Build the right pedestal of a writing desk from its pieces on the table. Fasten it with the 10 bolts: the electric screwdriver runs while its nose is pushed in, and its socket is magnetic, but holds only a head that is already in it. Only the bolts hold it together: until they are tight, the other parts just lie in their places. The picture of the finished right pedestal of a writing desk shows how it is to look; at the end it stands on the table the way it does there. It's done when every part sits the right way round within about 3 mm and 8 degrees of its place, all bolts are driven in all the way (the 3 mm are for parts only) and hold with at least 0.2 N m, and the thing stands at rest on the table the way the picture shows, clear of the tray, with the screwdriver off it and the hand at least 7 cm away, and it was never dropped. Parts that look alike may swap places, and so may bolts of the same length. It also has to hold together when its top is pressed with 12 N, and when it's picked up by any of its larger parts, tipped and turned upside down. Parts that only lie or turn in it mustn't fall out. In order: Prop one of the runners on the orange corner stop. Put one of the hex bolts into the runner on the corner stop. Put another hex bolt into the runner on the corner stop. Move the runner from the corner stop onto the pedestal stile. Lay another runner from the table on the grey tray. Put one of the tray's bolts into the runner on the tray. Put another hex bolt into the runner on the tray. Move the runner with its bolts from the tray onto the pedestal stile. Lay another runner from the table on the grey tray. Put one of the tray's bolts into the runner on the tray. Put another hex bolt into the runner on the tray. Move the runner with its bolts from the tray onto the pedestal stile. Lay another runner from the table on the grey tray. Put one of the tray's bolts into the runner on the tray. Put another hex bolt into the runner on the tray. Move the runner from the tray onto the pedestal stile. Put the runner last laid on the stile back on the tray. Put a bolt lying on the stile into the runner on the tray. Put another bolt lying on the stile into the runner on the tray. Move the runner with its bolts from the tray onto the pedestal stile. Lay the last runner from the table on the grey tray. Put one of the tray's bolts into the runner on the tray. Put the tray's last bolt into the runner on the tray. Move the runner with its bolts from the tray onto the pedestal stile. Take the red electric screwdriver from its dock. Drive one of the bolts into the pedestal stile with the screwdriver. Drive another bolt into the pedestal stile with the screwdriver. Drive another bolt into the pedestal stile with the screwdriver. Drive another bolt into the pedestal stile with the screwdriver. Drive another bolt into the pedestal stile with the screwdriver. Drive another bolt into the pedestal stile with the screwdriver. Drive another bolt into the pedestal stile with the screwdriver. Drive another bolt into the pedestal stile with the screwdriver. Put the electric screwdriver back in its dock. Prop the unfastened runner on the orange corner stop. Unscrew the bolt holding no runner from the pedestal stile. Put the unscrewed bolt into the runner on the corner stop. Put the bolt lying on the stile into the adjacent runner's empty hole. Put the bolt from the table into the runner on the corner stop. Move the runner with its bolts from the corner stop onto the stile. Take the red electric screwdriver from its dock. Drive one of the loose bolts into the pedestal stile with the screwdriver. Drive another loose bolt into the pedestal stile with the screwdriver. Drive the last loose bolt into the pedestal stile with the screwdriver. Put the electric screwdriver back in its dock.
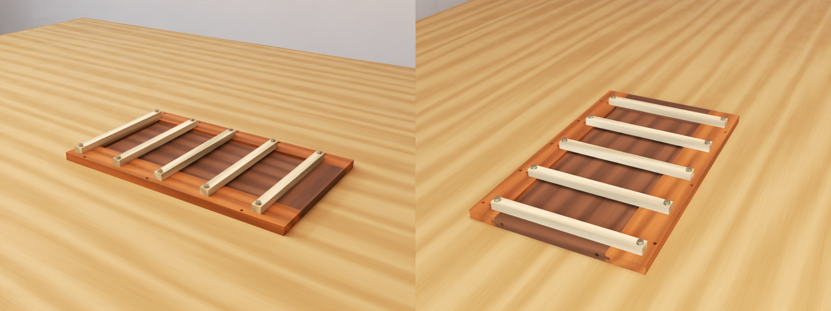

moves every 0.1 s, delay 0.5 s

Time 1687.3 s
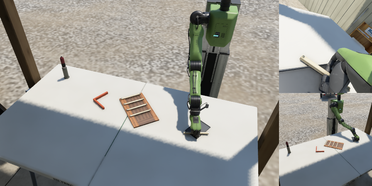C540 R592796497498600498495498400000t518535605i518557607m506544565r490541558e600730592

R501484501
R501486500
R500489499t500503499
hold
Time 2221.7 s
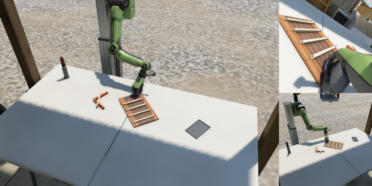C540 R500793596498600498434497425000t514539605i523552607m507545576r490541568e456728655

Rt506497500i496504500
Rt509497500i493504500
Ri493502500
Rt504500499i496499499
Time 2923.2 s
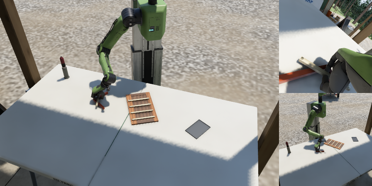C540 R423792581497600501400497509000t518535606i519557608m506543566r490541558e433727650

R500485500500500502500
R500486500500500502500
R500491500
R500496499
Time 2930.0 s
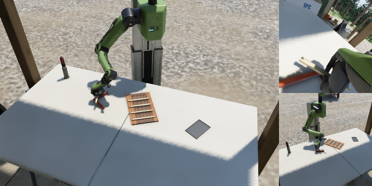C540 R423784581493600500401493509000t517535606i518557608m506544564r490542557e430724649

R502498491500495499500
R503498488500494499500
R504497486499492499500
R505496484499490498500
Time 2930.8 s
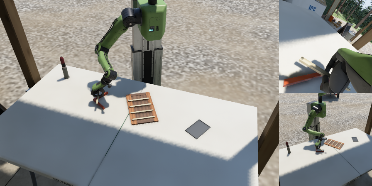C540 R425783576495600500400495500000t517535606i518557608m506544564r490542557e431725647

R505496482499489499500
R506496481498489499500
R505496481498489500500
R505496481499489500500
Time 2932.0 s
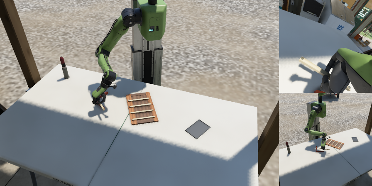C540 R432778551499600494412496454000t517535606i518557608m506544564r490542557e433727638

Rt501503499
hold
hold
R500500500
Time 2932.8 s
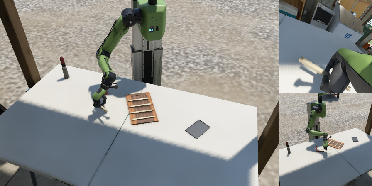C540 R434776544499600491418494443000t518535606i518557608m506544564r490542557e434727635

B497500502
R501500500 B496500502
R501499499 B495500503
B494500503
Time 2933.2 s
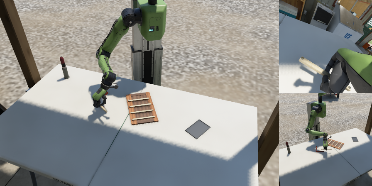C540 R434776544499600491418494443000t518535606i518557608m506544564r490542557e434727635

R501500499 B493500504
B493500504
B492500505
R501499500 B491500505
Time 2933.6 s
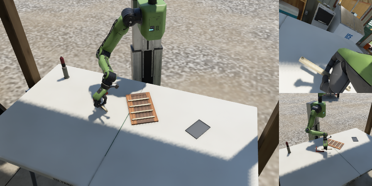C540 R435776544499600491419494441000t518535606i518557608m506544564r490542557e435727636

R501499499500499500500 B490500506
B489500506
R501500500 B488500506
R501500500 B488500507
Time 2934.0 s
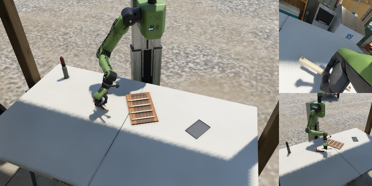C540 R436776546499600491420494440000t518535606i518557608m506544564r490542557e435728638

R501500500 B487500508
R502500499 B486500508
B486500508
B486500508
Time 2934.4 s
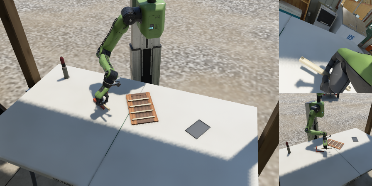C540 R438776549499600491422494438000t518535606i518557608m506544564r490542557e435728641

B485500509
R501500499 B484500509
R501499499500499500500 B484500510
R501499500 B484500510
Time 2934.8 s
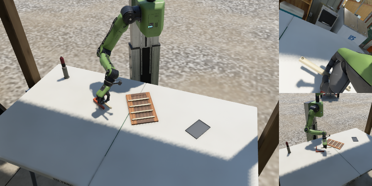C540 R440776552500600491423494436000t518535606i518557608m506544564r490542557e434728644

B483500510
R501500500 B483500510
B483500510
B483500510
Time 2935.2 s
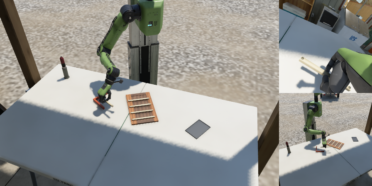C540 R442776556500600491426494434000t518535606i518557608m506544564r490542557e434728648

B483500511
B483500511
R501500499 B483500511
B483500510
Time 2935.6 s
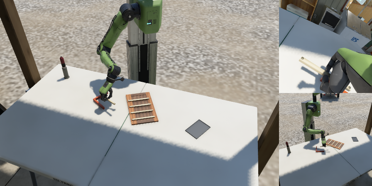C540 R444776561500600491428494431000t518535606i518557608m506544564r490542557e433728652

R500500500 B483500510
B483500510
B483500510
B484500510
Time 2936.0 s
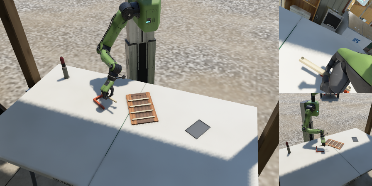C540 R447776566501600491430494429000t518535606i518557608m506544564r490542557e433728657

B484500510
R500500500 B484500510
B485500509
R499500501 B486500509
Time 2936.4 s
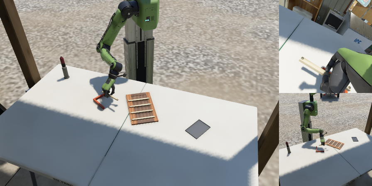C540 R448776571501600491432494427000t518535606i518557608m506544564r490542557e431728661

B486500508
B487500508
R499499501500501500500 B487500508
B488500508
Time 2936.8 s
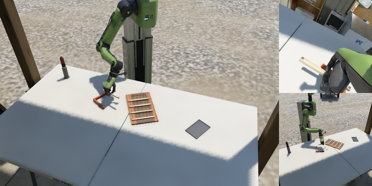C540 R449776576501600491434494425000t518535606i518557608m506544564r490542557e430728665

B489500507
R499500500 B490500506
R499501500 B490500506
B491500506
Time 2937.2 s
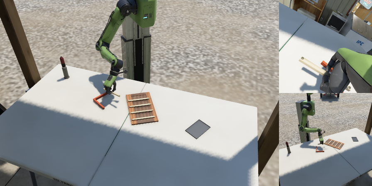C540 R450776580501600491436494424000t518535606i518557608m506544564r490542557e429728669

R499500501 B492500505
B493500504
R499500500 B493500504
R499500500500501500500 B494500503
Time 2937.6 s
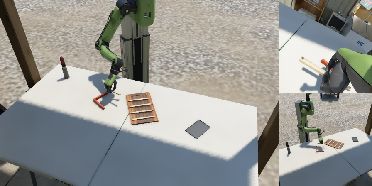C540 R451776583501600491437494423000t518535606i518557608m506544564r490542557e428728672

R499500501 B495500502
R499500501 B497500502
R499500500 B498500502
hold
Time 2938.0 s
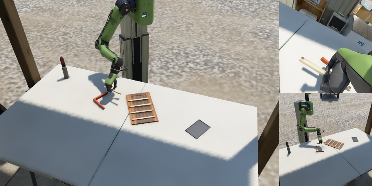C540 R451776585501600491438494422000t518535606i518557608m506544564r490542557e427728674

R499500500
R498500501
hold
R500499501500500500500
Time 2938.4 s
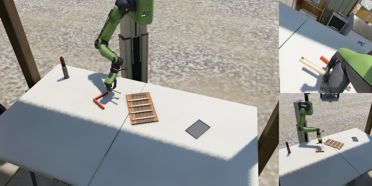C540 R451776587501600491438494422000t518535606i518557608m506544564r490542557e426727675

hold
R500500500
hold
hold
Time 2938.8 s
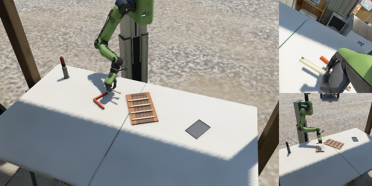C540 R450776587501600491438493422000t518535606i518557608m506544564r490542557e426727675

hold
hold
hold
hold
hold
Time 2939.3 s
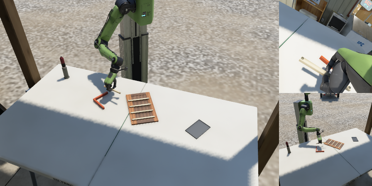C540 R450776587501600491438493422000t518535606i518557608m506544564r490542557e425727675

R501500500
R503500501500498500500
R505500501500497500500
R508500501501495501500
R511499501501493501500
R513499502500492501500
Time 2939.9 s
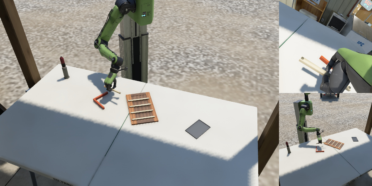C540 R450776587501600491438493422000t518535606i518557608m506544564r490542557e426727675

R515500503500491500500
R516501503500490500500
R517500503500490501500
R518500503500489501500
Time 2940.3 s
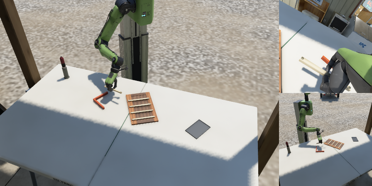C540 R453776587501600492443494418000t518535606i518557608m506544564r490542557e427728676

R519500503500489501500
R519500503500490500500
R520500503499490500500
R520500503499489501500
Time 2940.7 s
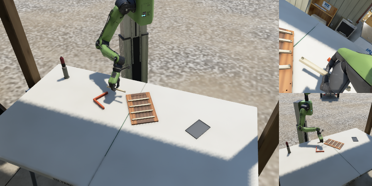C540 R459776588501600492455493411000t518535606i518557608m506544564r490542557e429730678

R520500503499489501500
R520500503498489500500
R520500503498489500500
R520501504498490501500
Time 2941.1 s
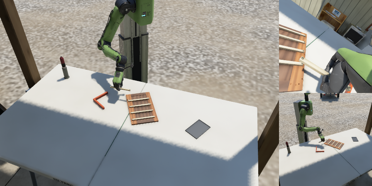C540 R467776589501600492469493405000t518535606i518557608m506544564r490542557e433733679

R521501504498490500500
R522502504498490500500
R524504504498489500500
R525509504498489501500
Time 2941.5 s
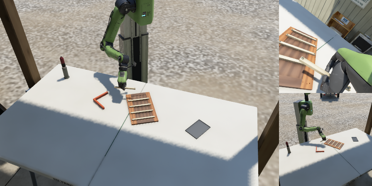C540 R476776591502599490486490401000t518535606i518557608m506544564r490542557e437735682

R523513504499490501500
R521517503501493500500
R517519502502495500500
R510519501503498500500
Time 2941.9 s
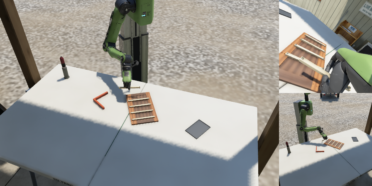C540 R485777592503599487501487401000t518535606i518557608m506544564r490542557e443738685

R504518501504500500500
R501515500503501500500
R501510500503501500500
R500505501
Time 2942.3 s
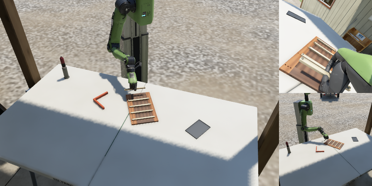C540 R495783593503599487514487402000t518535606i518557608m506544564r490542557e452741687

hold
hold
R500500500t500503499
hold
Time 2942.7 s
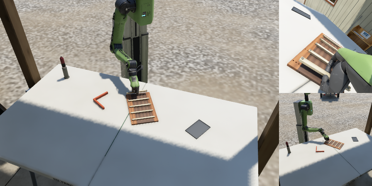C540 R497790594503600492515492401000t518535606i518557608m506544564r490542557e455742686

hold
hold
hold
hold
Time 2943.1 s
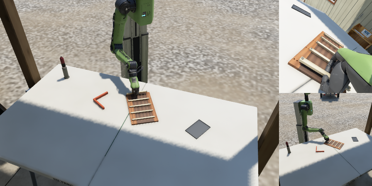C540 R497791594502600493514493401000t518535606i518557608m506544564r490542557e455742686

hold
hold
hold
hold
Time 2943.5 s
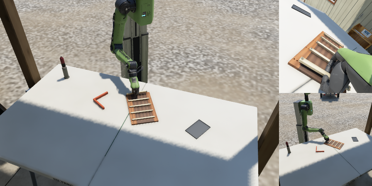C540 R497791594502600493514493401000t517535606i518557608m506544564r490542557e455742686

hold
hold
hold
hold
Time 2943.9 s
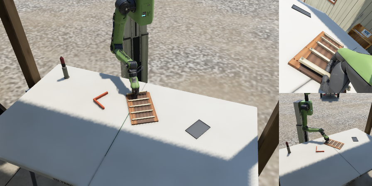C540 R497791594502600493514493401000t517535606i518557608m506544564r490542557e455742686

hold
hold
hold
hold
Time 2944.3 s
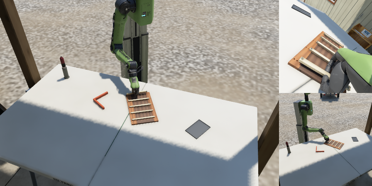C540 R497791594502600493514493401000t517535606i518557608m506544564r490542557e455742686

hold
hold
hold
hold
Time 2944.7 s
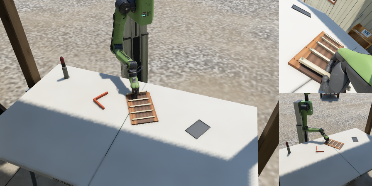C540 R497791594502600493514493401000t517535606i518557608m506544564r490542557e455742686

hold
R500501500
R500503499501501500500
R501504499502502500500
